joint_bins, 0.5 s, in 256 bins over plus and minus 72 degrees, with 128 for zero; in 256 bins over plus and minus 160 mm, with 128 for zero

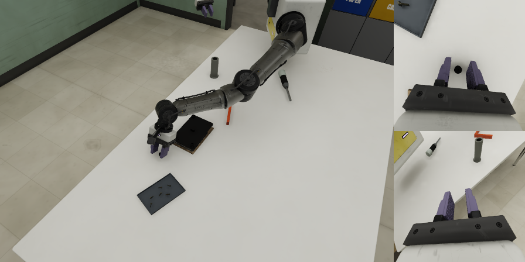R joints 84 58 -84 110 149 -67 -76, 424 -155 187, -38 82 -43, 90 43 0, 27. L joints 69 54 -56 36 52 -71 -136, 597 733 32, 20 38 -91, 88 -47 0, 34. Torso joints 176. Base. Camera 418 1364 865, 3 -67 -74, -100 -5 0

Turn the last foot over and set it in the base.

128 128 128 128 128 128 128 72 127 127 128 126 128 130 128 77 128 128 128 128
